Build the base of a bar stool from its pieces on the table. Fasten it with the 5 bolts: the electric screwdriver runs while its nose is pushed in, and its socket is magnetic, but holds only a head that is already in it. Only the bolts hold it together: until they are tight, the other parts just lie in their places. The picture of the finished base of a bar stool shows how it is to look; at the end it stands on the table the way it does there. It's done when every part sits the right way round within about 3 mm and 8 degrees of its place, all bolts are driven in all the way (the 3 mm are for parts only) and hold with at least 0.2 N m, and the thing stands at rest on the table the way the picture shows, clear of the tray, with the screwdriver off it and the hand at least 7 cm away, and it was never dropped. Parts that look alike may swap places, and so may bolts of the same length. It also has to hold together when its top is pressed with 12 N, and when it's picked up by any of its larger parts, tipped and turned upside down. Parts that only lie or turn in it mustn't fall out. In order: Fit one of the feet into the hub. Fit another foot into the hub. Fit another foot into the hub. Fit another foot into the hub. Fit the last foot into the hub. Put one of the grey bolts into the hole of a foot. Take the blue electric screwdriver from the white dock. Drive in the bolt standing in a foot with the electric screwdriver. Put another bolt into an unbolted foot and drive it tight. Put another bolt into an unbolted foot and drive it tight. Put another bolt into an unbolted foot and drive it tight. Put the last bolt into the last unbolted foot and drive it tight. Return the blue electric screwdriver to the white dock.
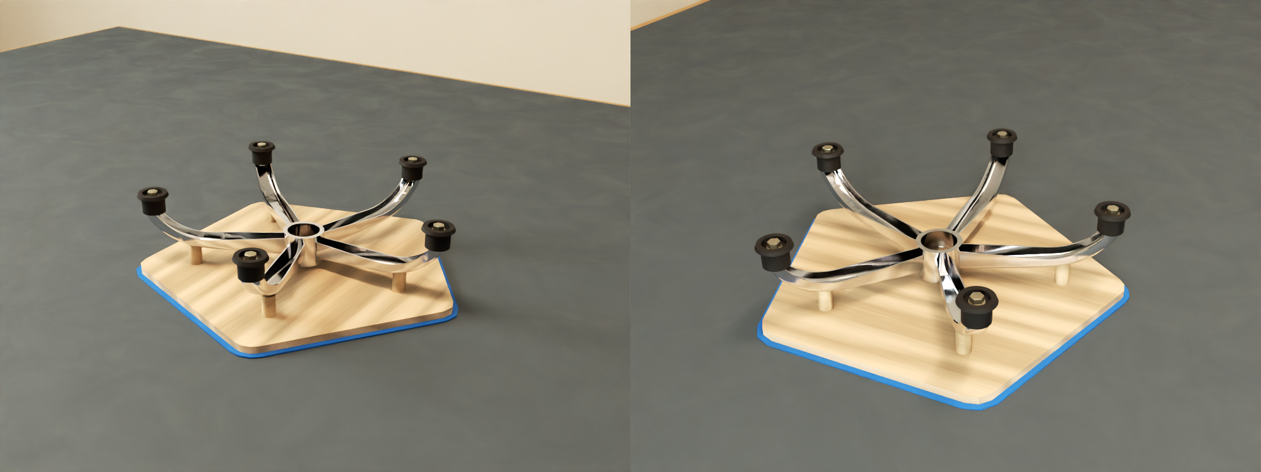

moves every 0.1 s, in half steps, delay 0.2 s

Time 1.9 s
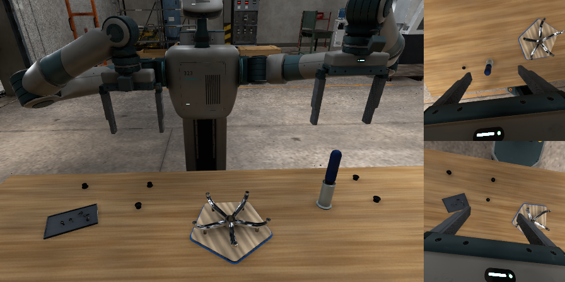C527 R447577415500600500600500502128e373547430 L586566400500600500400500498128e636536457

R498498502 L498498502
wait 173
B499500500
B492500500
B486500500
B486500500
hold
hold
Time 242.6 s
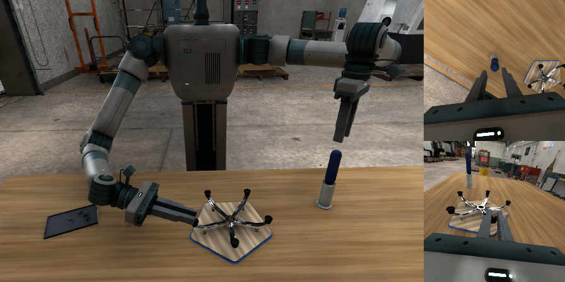C527 R489626378596525485484500401016e387614466 L595583410500600500431500428040e646537475

R498514502
hold
hold
hold
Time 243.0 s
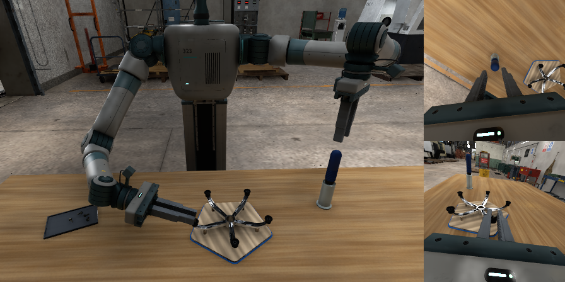C527 R489626378596523485484500401016e388614466 L595583410500600500431500428040e646537475

hold
hold
hold
hold
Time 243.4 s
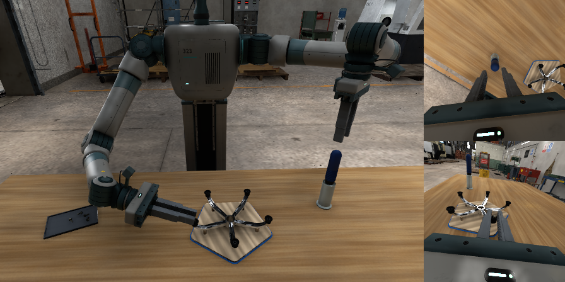C527 R489626378596523485484500401016e388614466 L595583410500600500431500428040e646537475

hold
hold
hold
hold
hold
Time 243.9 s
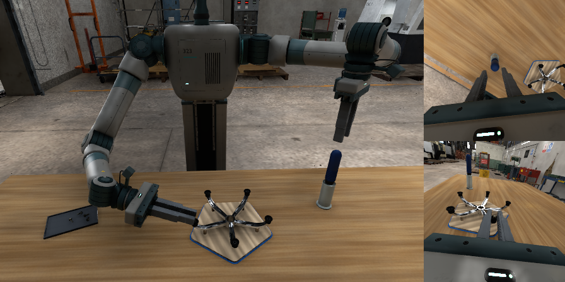C527 R489626378596523485484500401016e388614466 L595583410500600500431500428040e646537475

hold
hold
hold
hold
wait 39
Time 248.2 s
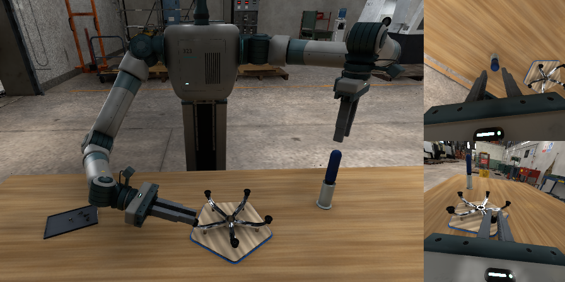C527 R489626378596523485484500401016e388614466 L595583410500600500431500428040e646537475

hold
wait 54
L498500502500506500514
L498502502500516500500
L498508502500532500500
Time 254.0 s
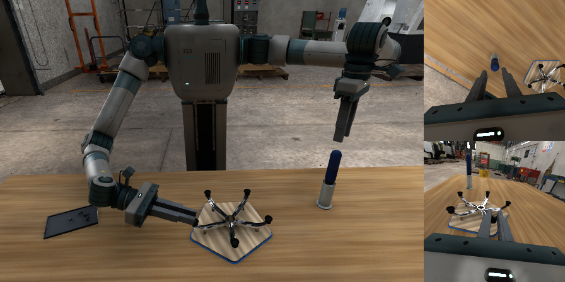C527 R489626378596523485484500401016e388614466 L595583410500600500431500428040e646537475

L498514500500548500500
L498518500500560500500
L498520500500566500500
L496520500500564500500
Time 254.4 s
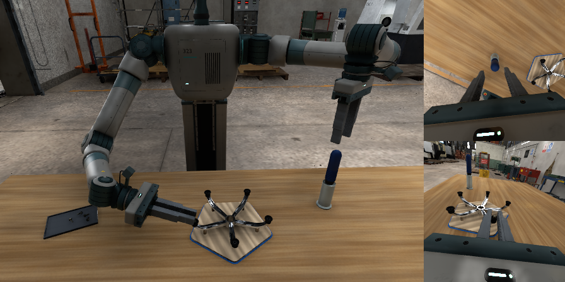C527 R489626378596523485484500401016e388614466 L595585410500600500416500446054e646538475

L496518502500560500500
L496516502500554500500
L496512502500546500500
L498510500500536500500
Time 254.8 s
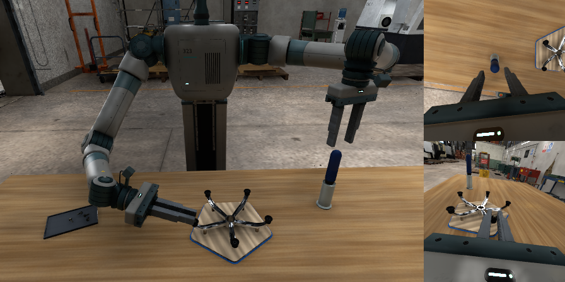C527 R489626378596523485484500401016e388614466 L595588410500600500403500475054e647539475

L498506500500526500500
L500504500500516500500
hold
hold
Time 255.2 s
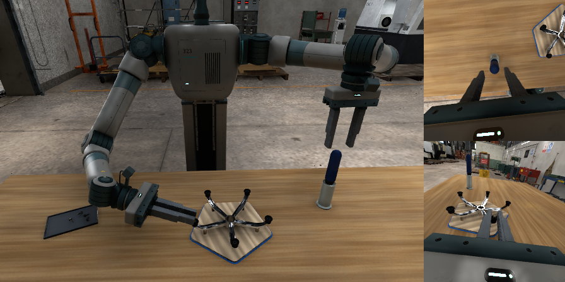C527 R489626378596523485484500401016e388614466 L595590410499600500400499496054e647540475

hold
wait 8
L498498500498500498494
L498512500
L496534498500500500495
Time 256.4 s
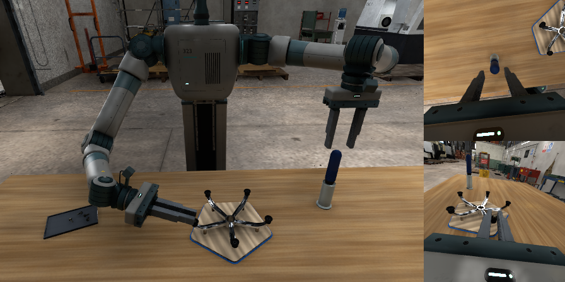C527 R489626378596523485484500401016e388614466 L595590410500600500400500498048e647540476

L496558498
L496576498e500522502
L498580500
L498576500
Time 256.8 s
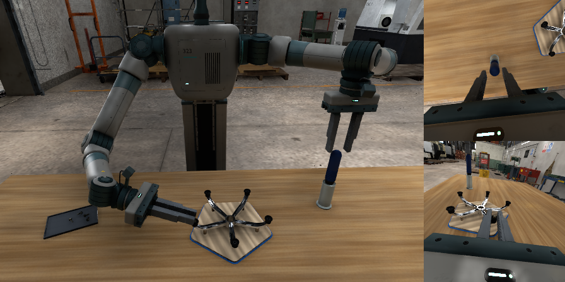C527 R489626378596523485484500401016e388615466 L595596410500600500400500498043e647543476

L498566502
L498558502
L500548502
L500538502
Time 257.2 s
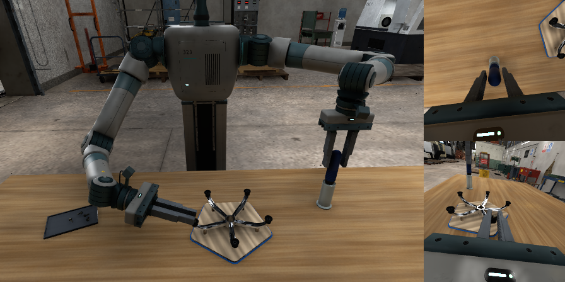C527 R489626378596523485484500401016e388615466 L595609410500600500400500498043e647547477

L500526502
hold
hold
hold
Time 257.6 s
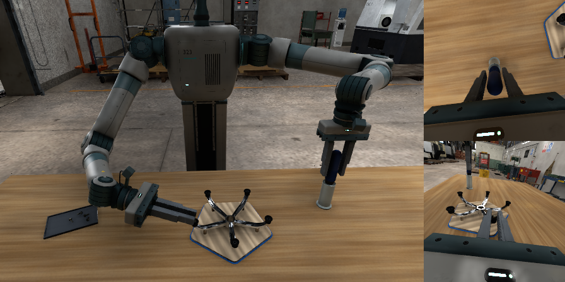C527 R489626378596523485484500401016e388615466 L595615410499600500400499498043e647549477

L498498500
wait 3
L498498500500500498472
hold
hold
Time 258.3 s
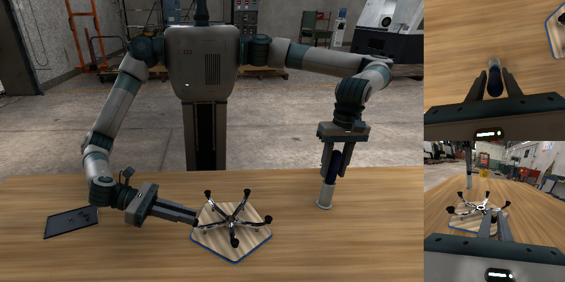C527 R489626378596523485484500401016e388615466 L595615410499600500400499498043e647549477

hold
L500494500
L500476500
L498450498
L498414500
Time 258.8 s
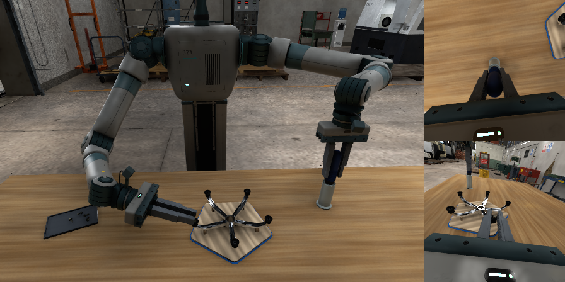C527 R489626378596523485484500401016e388615466 L595615410500600500400500498031e647549477

L496388500
L494368502
L488366500
L460384492
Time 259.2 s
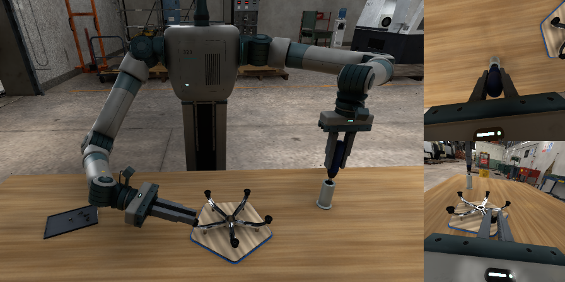C527 R489626378596523485484500401016e388615466 L595602409500600500400500498031e647543476

L428412479
L398448467e447468415
Re502500498 L380476461e437466409
L373494458
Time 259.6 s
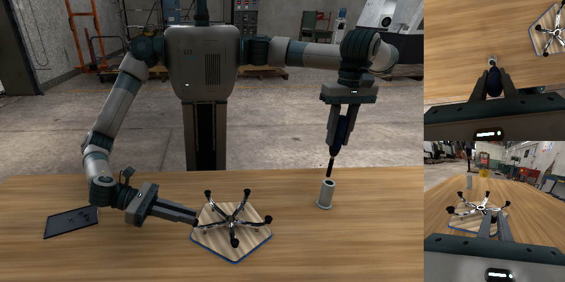C527 R489626378596523485484500401015e388615466 L588584408500600500400500498031e641538467

L371500458
L369500456
L369502456
L367506458e405498415
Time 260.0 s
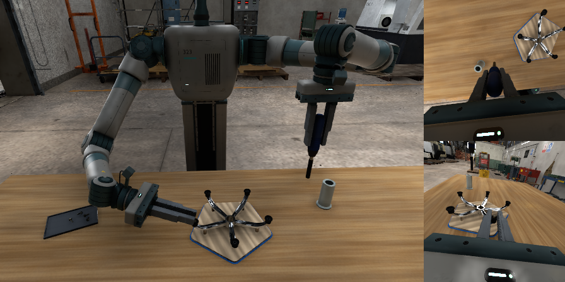C527 R489626378596523485484500401016e388615466 L568583400501600501400501498031e629535451

L367506458e403482423
L367506458e399468429
Re500504498 L367504458
L367504456
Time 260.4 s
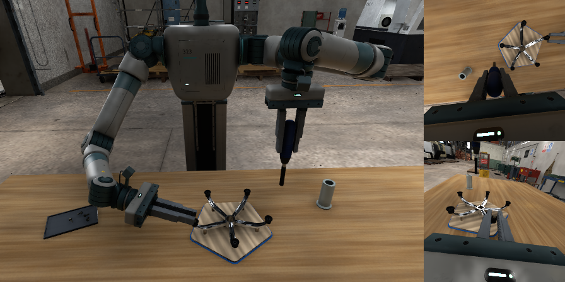C527 R489626378596523485484500401016e388615466 L543585392500600501400500498031e613533437

L369502456
L371504456498500502500
L373504456
L382506461
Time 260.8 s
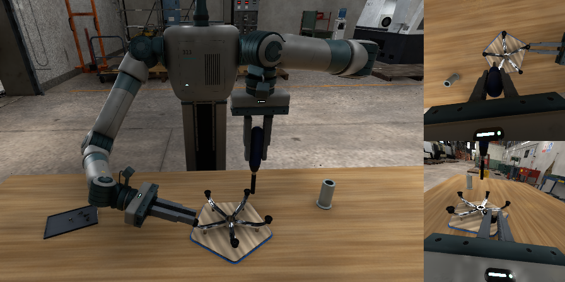C527 R488626378596523485484500401015e388615466 L521585385500600501400500498031e594530427

L396512469
L416522477
L432530485
L442538491
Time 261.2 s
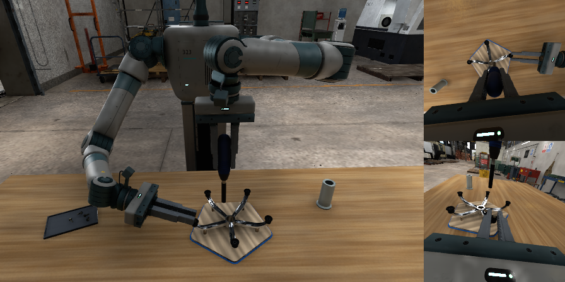C527 R488626378596523485484500401015e388615466 L505587379500600501400500498031e576530421

L448540495
L456536499
L468526500
L482516502
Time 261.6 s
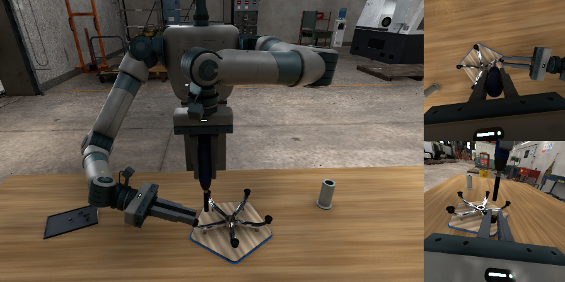C527 R488626378596523485484500401016e388615466 L495594377500600500400500498031e568534419

hold
L498500502
hold
hold
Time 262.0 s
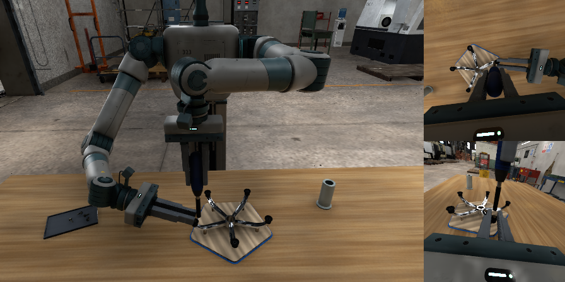C527 R488626378596523485484500401016e388615466 L491597377500600500400500498031e566535419

hold
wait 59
L496498500
L488498500
L486502500
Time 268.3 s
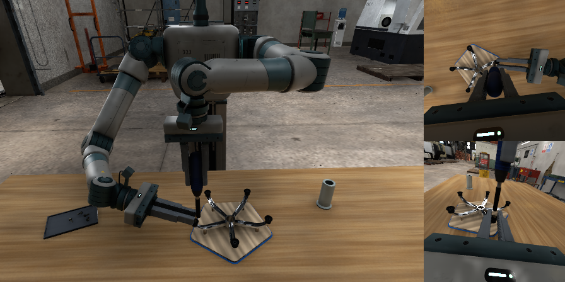C527 R488626378596523485484500401016e388615466 L491597377500600500400500498031e565535419

L490506500
L498510500
L502512500
L502510502
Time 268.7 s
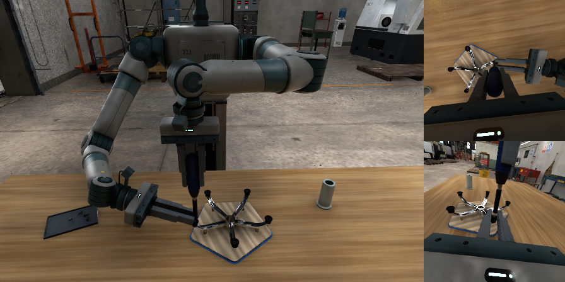C527 R488626378596523485484500401016e388615466 L489598377500600500400500498031e563536419

L502508502
hold
hold
hold
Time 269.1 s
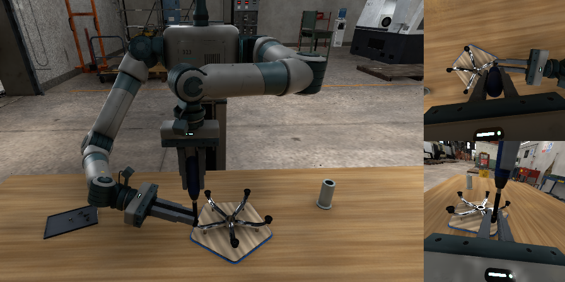C527 R488626378596523485484500401016e388615466 L489599377500600500400500498031e564537419

L500502502
hold
L498502502
L496502502
hold
L496502502
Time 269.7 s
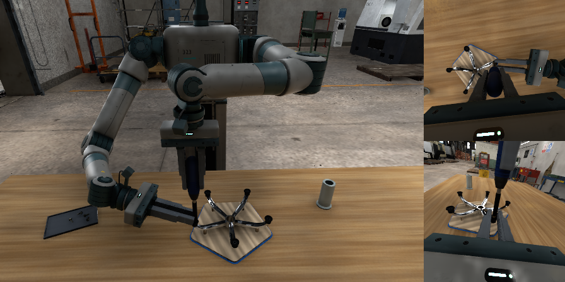C527 R488626378596523484484500401016e388615466 L489599377500600500400500498031e563537419

hold
hold
L500502502
hold
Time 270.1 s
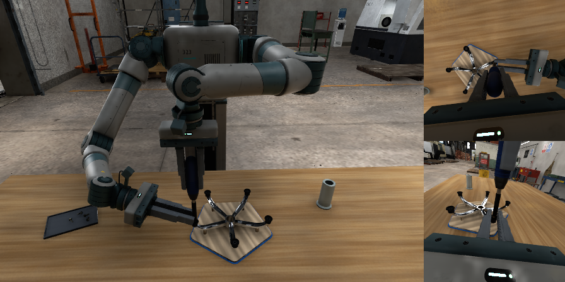C527 R488626378596523484484500401016e388615466 L488599377500600500400500498031e563537419

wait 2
L500504502
L500508502
L500510504
L500510504
L500510502
hold
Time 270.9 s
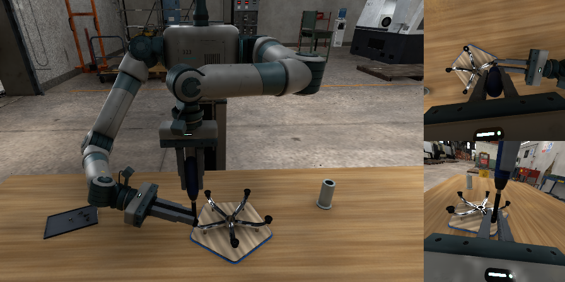C527 R488626378596523484484500401016e388615466 L488600377500600500400500498031e563537419

L500510500
L500510502
L500510502
hold
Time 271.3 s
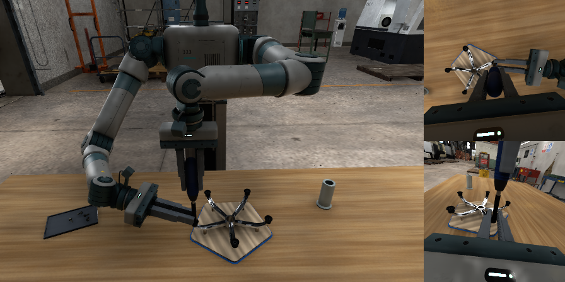C527 R488626378596523485484500401016e388615466 L488601377500600500400500498031e563538419

L500510502
L500510502
L500510502
L502510502
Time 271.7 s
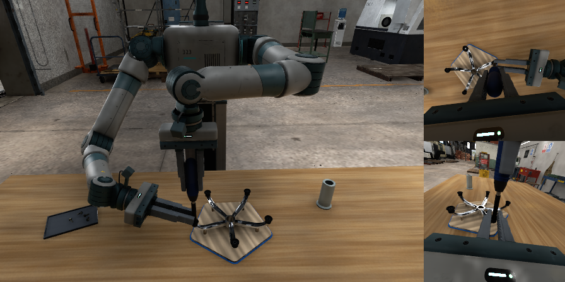C527 R488626378596523485484500401016e388615466 L488601378500600500400500498031e563538419

L502512502
hold
hold
L500510502
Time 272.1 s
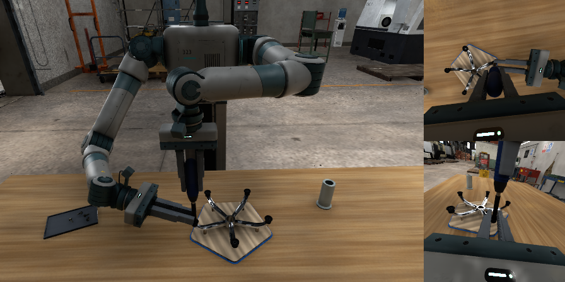C527 R488626378596523485484500401016e388615466 L488602378500600500400500498031e563538419

hold
L500512502
hold
hold
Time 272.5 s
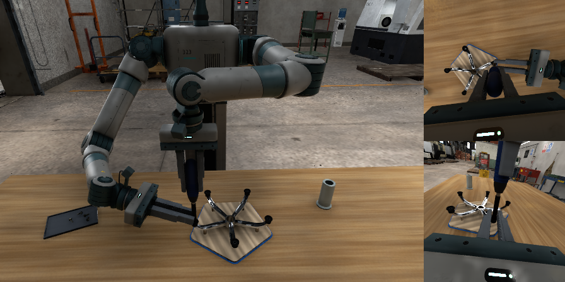C527 R488626378596523485484500401016e388615466 L488602378500600500400500498031e563538419

L500512502
hold
hold
L502512502
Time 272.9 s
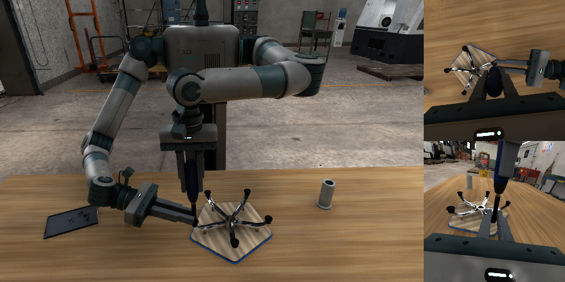C527 R488626378596523485484500401016e388615466 L488602378500600500400500498031e563538419

hold
hold
L500512500
hold
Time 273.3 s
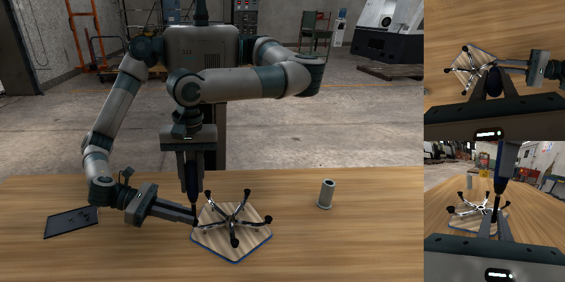C527 R488626378596523485484500401016e388615466 L488602378500600500400500498031e563539419

L500512502
hold
L502512502
hold
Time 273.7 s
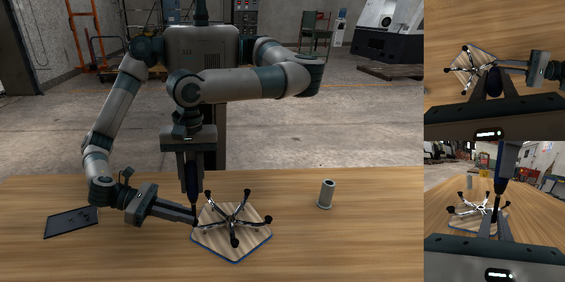C527 R488626378596523485484500401016e388615466 L488603378500600500400500498031e563539419

hold
hold
hold
L500514502
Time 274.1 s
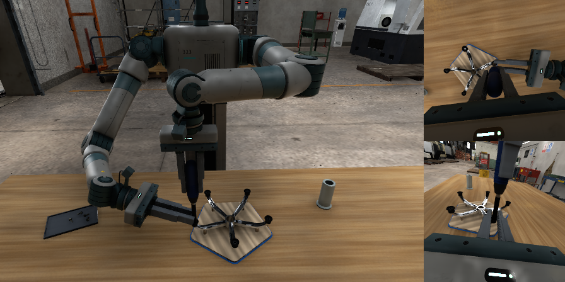C527 R488626378596523485484500401015e388615466 L488603378500600500400500498031e563539419

hold
hold
hold
hold
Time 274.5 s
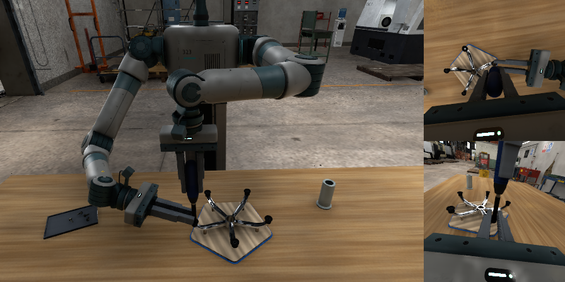C527 R488626378596523485484500401015e388615466 L488603378500600500400500498031e563539419

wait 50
L500512502
L500502502
L500492502
L502480502
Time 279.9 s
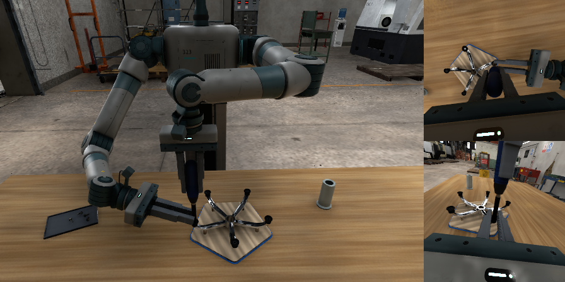C527 R488626378596523485484500401016e388615466 L488602378500600500400500498031e563539419

R502512502 L502470502
R500506502 L508450502
R500496502500502504505 L518430506
R496478504 L550436525
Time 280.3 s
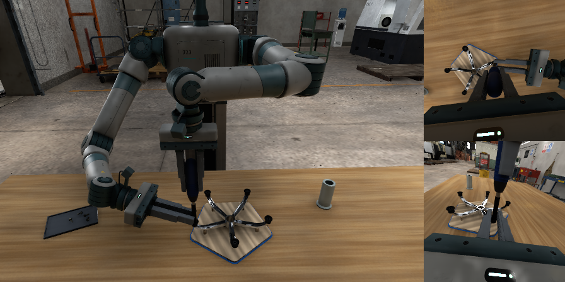C527 R488626378596523485484500401016e388615466 L488600377500600500400500498031e563536419

R490456504504502504508 L581450545e588472515
R470442508522506506500 L609468561
R452446511542512511500 L619478569
R436468515560518513500 L623488572
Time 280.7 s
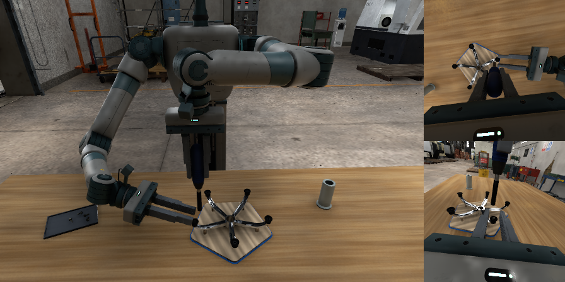C527 R487623378596525484483501401028e384612465 L496591381500600499400500498031e575531421

R432488515570522513500 L623492570
R430504515574528515500 L623494570
R432508515576530515500 L621494569
R430510515574534517500 L615494569
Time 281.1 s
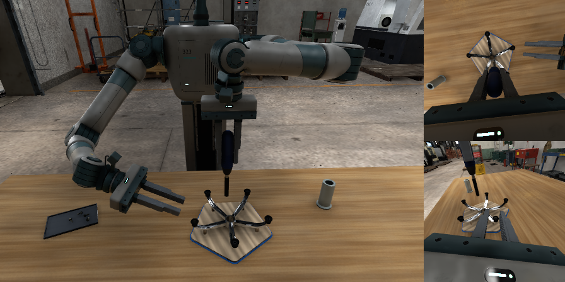C527 R476618380591538485470536412028e372602465 L519588394499600499400499498031e597531428

R430508515572536515500 L607494565
R430510517570540517500 L593496557
R430508515568542517500 L577496549e569498551
R430508515568544517500 L558496537
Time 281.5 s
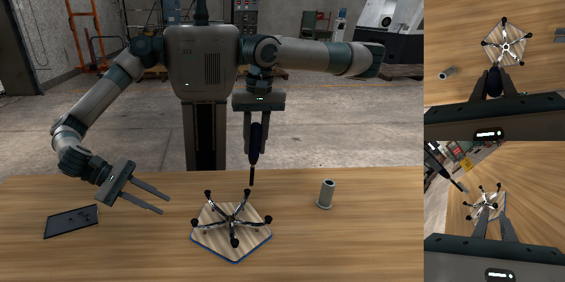C527 R465619382585551486453561436028e363593465 L535588403499600499400499498031e614532438

R430510515566546517500 L540494526
R428508513564550517500 L522494516
R426508515562552519500
R426506515560554519500
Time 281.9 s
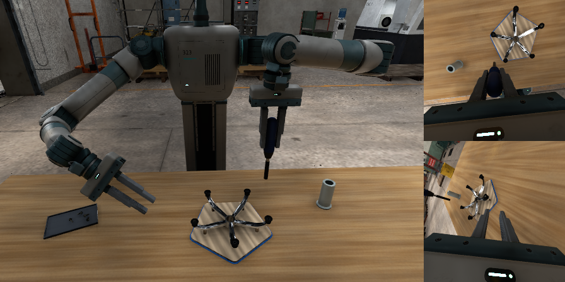C527 R454621384576564487435573477028e356585465 L544587409500600500400500498031e622531444

R426506515558556519500
R428506517556558519500
R428506515552560521500
R428506515550562521500
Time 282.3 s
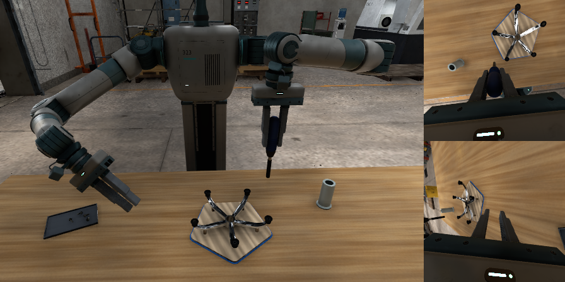C527 R441623387565575489428566523028e351578466 L545587409500600500400500498031e622531444

R428504515548564521500
R426506517546566521500
R426506519542568521500
R426506519540570522500
